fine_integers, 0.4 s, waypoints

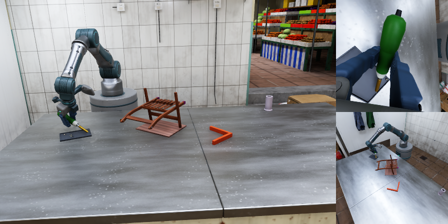R 568 -133 50, -48 -13 -87, -76 56 34, 25. Base. Camera 1924 324 534, -95 3 -32, 5 100 -3
56792,-13320,5007,12703,-22994,-1657,2516,0,0,0

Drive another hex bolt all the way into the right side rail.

54763,-11076,5050,9639,-24522,-2526,0,-1,2,0
